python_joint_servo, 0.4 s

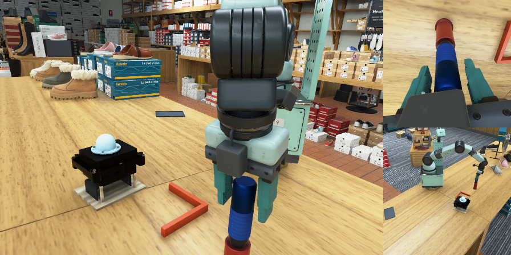R joints -74 57 16 72 -11 63 26, 61 527 165, -8 -18 -98, 90 -44 1, 54. Camera 81 870 389, 17 -93 -32, -98 -19 4
arm.servo_j([-1.288, 0.990, 0.273, 1.262, -0.184, 1.100, 0.452])
arm.gripper.move(0.054)

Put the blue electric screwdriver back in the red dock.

arm.servo_j([-1.287, 0.983, 0.274, 1.270, -0.183, 1.099, 0.453])
arm.gripper.move(0.056)
